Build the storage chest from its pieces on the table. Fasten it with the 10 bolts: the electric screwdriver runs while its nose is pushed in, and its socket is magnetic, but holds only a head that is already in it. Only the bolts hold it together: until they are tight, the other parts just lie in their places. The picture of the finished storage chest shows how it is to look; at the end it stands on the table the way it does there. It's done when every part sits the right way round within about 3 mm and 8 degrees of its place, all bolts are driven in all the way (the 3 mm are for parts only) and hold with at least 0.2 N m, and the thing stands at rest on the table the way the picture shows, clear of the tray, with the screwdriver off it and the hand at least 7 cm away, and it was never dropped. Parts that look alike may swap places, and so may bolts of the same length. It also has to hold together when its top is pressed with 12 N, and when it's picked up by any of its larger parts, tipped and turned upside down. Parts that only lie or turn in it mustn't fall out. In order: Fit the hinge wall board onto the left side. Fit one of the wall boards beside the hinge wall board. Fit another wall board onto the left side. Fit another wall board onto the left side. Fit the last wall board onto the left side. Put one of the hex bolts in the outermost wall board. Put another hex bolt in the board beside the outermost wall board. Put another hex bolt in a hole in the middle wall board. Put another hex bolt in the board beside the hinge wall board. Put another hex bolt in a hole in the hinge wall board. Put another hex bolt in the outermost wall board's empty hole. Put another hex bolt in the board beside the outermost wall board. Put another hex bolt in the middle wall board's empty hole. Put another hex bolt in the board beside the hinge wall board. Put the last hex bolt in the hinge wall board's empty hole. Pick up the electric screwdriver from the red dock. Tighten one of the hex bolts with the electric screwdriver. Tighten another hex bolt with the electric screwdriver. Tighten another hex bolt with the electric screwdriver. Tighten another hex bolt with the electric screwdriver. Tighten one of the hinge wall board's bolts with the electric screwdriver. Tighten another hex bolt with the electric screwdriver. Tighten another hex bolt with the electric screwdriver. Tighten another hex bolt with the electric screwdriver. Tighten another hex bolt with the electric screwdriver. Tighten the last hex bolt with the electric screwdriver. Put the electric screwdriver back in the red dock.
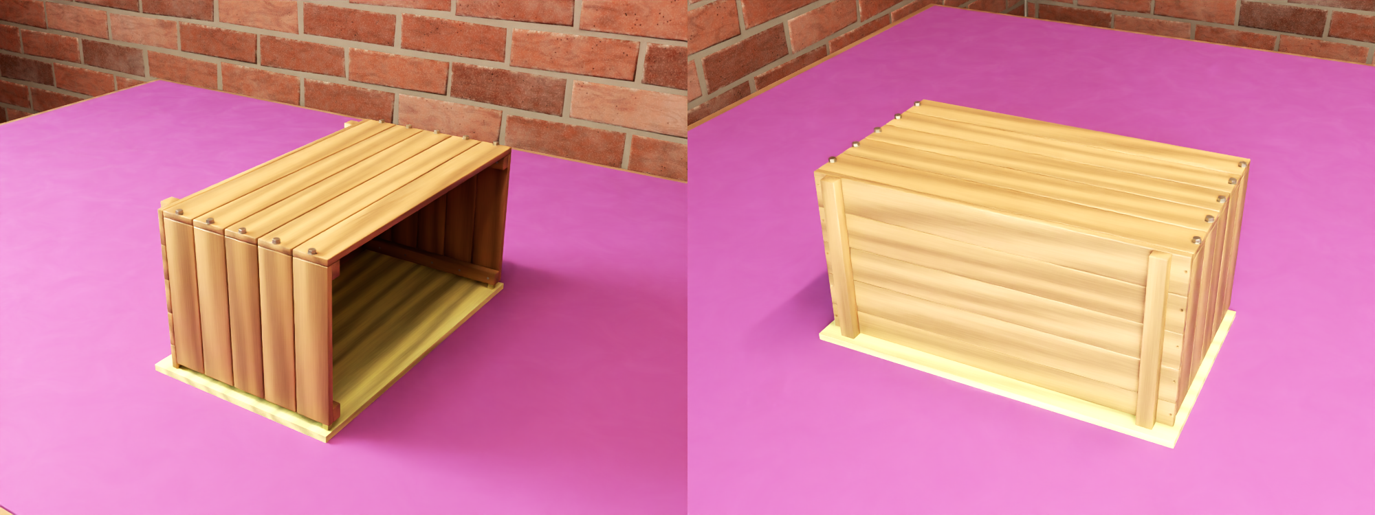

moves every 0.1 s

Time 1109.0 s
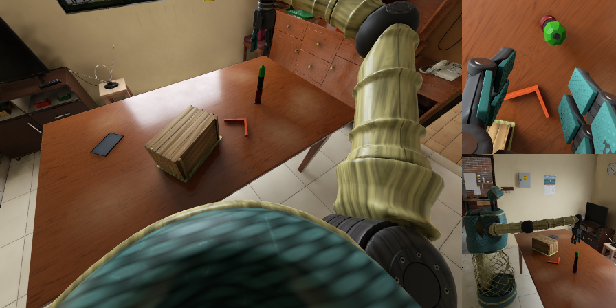C555 R536586470499600500583501444056e594538365 E483554

hold
hold
hold
hold
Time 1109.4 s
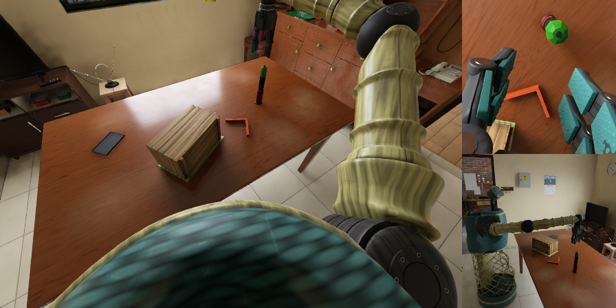C555 R538587470499600500583501444056e597538366 E483554

R500500500
R495498499
hold
hold
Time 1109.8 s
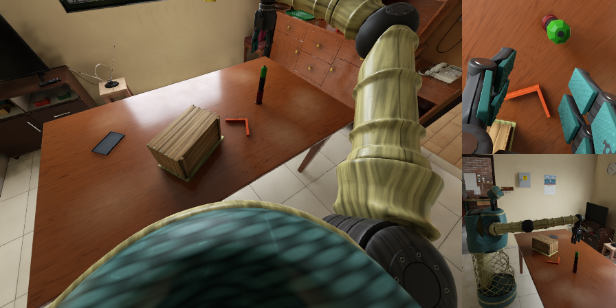C555 R538586470499600500583500444056e598538366 E484554

hold
hold
hold
hold
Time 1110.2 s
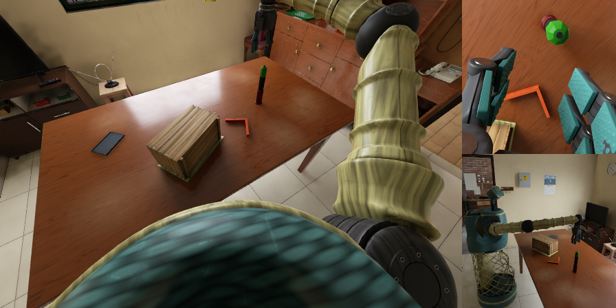C555 R538587470499600500583501444056e597538366 E483554

hold
hold
hold
hold
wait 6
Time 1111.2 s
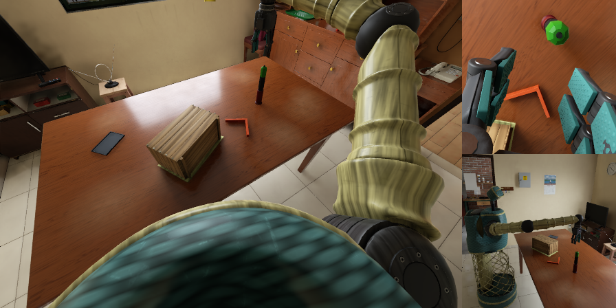C555 R538587470499600500583501444056e597538366 E483554

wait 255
R501500500
R503501501
R507505504
R510509508
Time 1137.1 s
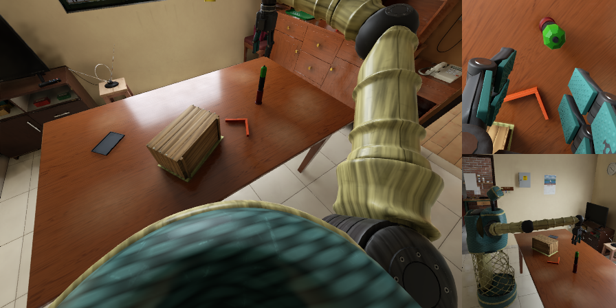C555 R540588472499600500583500444056e597539366 E483554

R511513509
R510515508
R509516506500499500500
R507515505
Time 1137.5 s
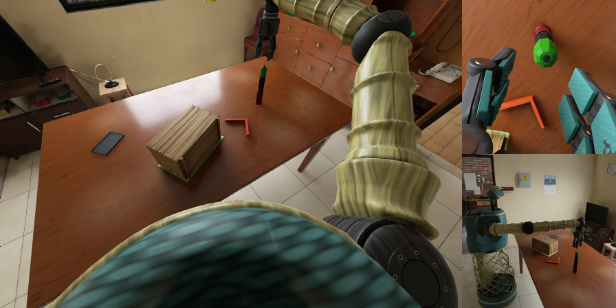C555 R544595475499600499584500445056e597542367 E483554

R504511503e501508502
R502507501
hold
hold
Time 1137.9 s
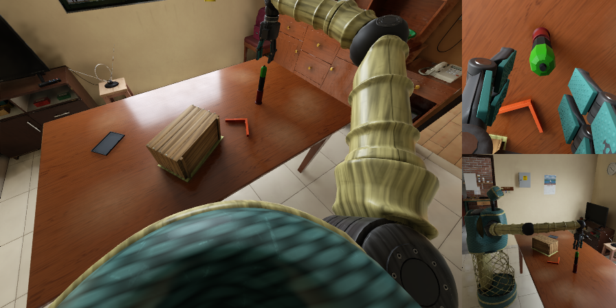C555 R545598476499600500584500445056e597544367 E483554

R499500500
R499500500
hold
hold
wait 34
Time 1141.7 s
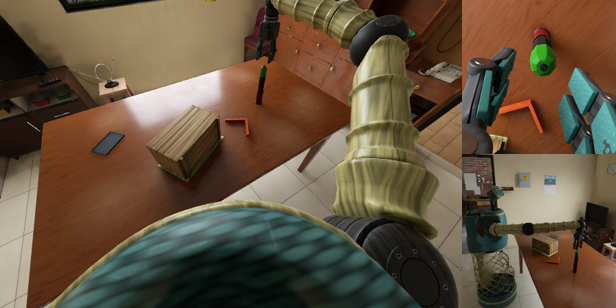C555 R545598476499600500584500445056e597544367 E483554

R500502499500500499494
R501507500501499499500
R502515500501498500500
R503524500500497500500
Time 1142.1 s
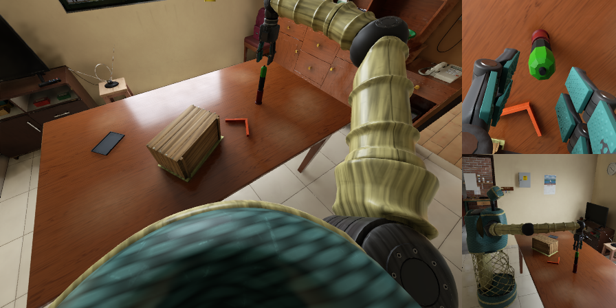C555 R546600476500600500584500446050e598545367 E483554

R503531500e504515502
R501535501
R500533501
R499528501
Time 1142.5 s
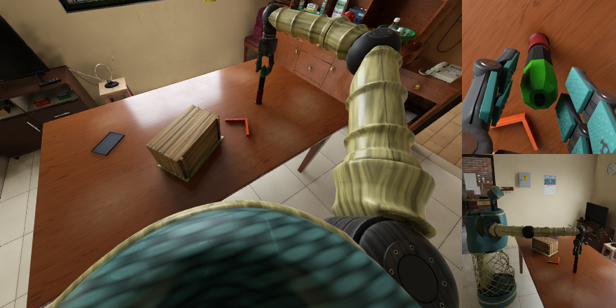C555 R547616477500600500585500448050e599551368 E483554

R498521500e501511502
R498513499
R499506499
hold
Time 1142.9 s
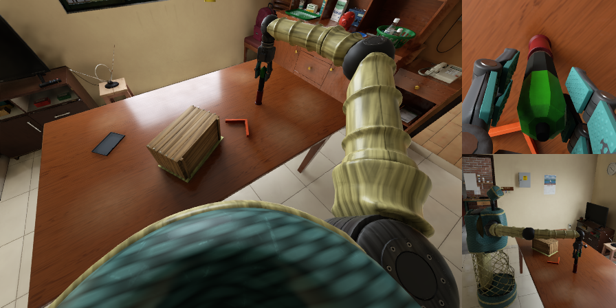C555 R546623477500600500585500448050e599555369 E483554

hold
hold
hold
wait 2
R500499499500500500460
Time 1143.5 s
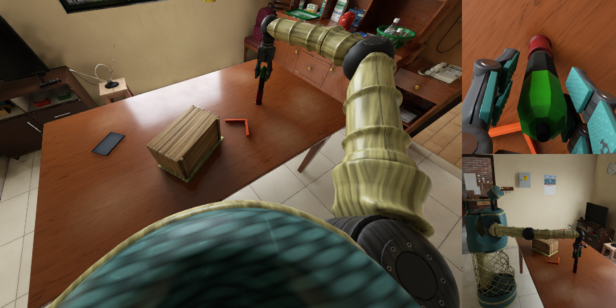C555 R546623477500600500585500448050e599555369 E483554

R500499499500500500460
R500499500500500500460
R499500500500500500490
R499500500500500500490
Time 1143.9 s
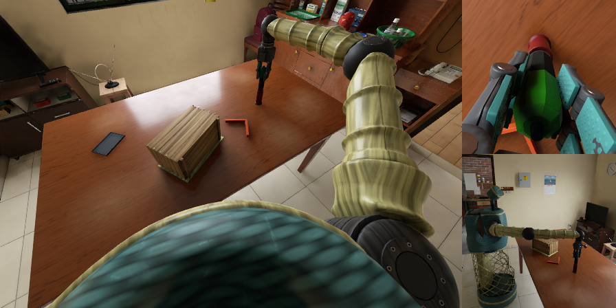C555 R546623477500600500585500448031e599555369 E483554

R499500500501500500490
hold
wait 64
R499499500
R499496500
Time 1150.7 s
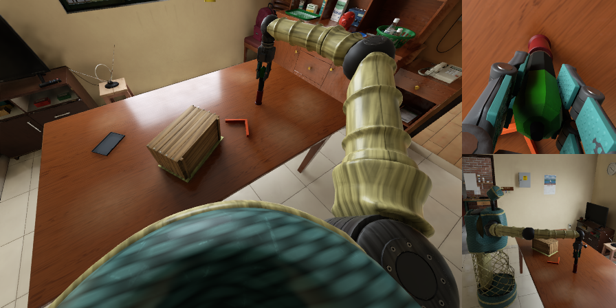C555 R546623477500600500585500448031e599555369 E483554

R499491500
R499480499
R499468498e500489498
R498458497
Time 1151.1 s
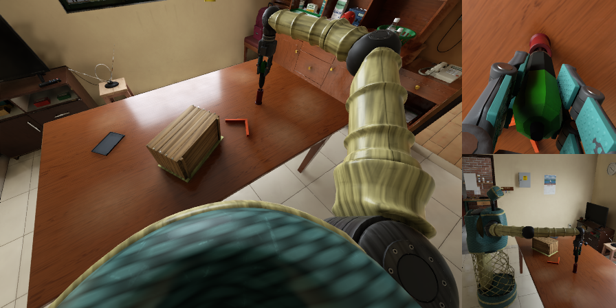C555 R546616476500600501585500448031e599552368 E483554

R497451497
R493448495e495479497
R490448490
R484453483
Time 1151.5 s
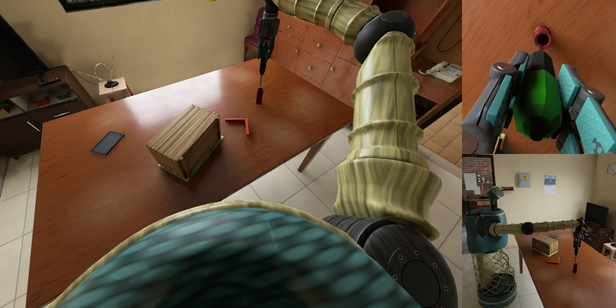C555 R543592473500600501585500448031e598542366 E484554

R478457478e502480494
R471467473
R466477469
R461485466e502489496
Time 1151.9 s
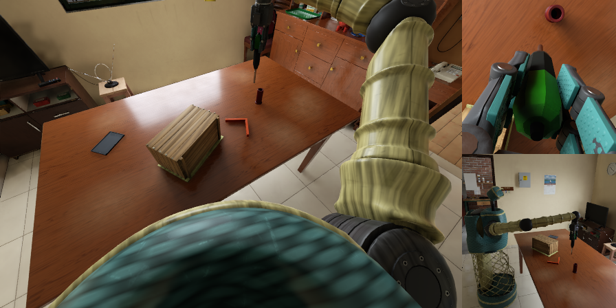C555 R531580461500600501585500448031e600534363 E483554

R459490465
R458493465
R459494465e496493499
R460494464
